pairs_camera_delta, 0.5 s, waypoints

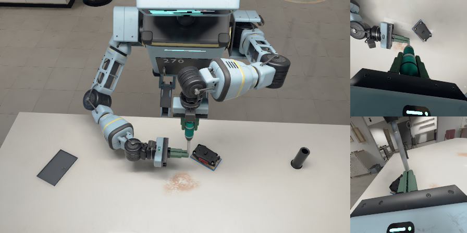R 43 148 1125, 100 8 1, -6 78 -63, 2. L 50 33 986, 1 64 77, 100 4 -4, 32. Base. Camera 1073, 0 -63 -78

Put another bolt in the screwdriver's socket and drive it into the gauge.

R: position x=+0 y=-7 z=-8 rotation rx=-0.1 ry=+0.1 rz=-0.1 grip=-2 | L: position x=+0 y=+0 z=+0 rotation rx=+0.0 ry=-0.1 rz=+0.1 grip=-32 | base forward=+0 left=+0 turn_left=+0.0
